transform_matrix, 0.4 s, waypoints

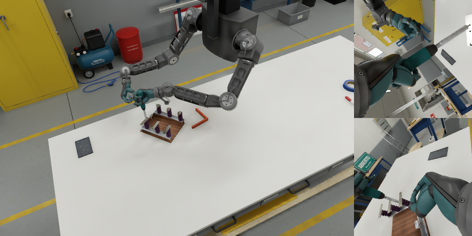R 618 -178 185, -23 90 -38, 94 11 -32, 0, tips 18 39 106, 19 50 107, 7 44 70, -10 41 62. L 680 -34 298, 98 14 -11, -13 99 7, 0, tips 36 -62 103, 20 -35 71, 5 -34 70, -9 -31 66. Base. Camera 1074 1100 1340, -36 -60 -71, -81 58 -8
right matrix: 0.250 0.940 -0.232 0.618 0.431 0.107 0.896 -0.178 0.867 -0.324 -0.378 0.185; gripper: 0.000; thumb: 0.018 0.039 0.106; index: 0.019 0.050 0.107; middle: 0.007 0.044 0.070; ring: -0.010 0.041 0.062
left matrix: -0.119 -0.135 0.984 0.680 0.057 0.988 0.142 -0.034 -0.991 0.073 -0.110 0.298; gripper: 0.000; thumb: 0.036 -0.062 0.103; index: 0.020 -0.035 0.071; middle: 0.005 -0.034 0.070; ring: -0.009 -0.031 0.066
base: 0.000 0.000 0.000

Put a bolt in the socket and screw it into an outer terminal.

right matrix: 0.249 0.940 -0.233 0.619 0.432 0.108 0.895 -0.178 0.867 -0.324 -0.379 0.186; thumb: 0.018 0.039 0.105; ring: -0.010 0.041 0.061
left matrix: -0.125 -0.134 0.983 0.681 0.056 0.988 0.142 -0.034 -0.991 0.072 -0.116 0.294; thumb: 0.035 -0.064 0.102; index: 0.021 -0.044 0.057; middle: 0.005 -0.045 0.058; ring: -0.010 -0.040 0.053
